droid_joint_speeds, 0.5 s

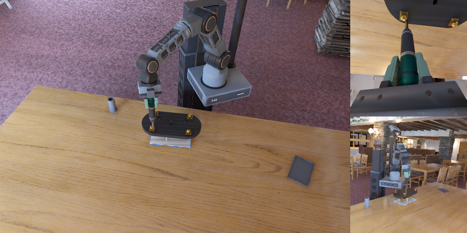R joints 64 24 84 11 65 120, 313 -449 298, 20 -3 -98, 14 99 0, 30. Torso joints 480. Base. Camera 1112 -624 1088, -64 23 -73, 33 94 1

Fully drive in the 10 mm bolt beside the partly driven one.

[0.00, 0.01, 0.02, 0.00, -0.03, -0.01, 1.00, 0.000, 0.000, 0.000, 0.000]
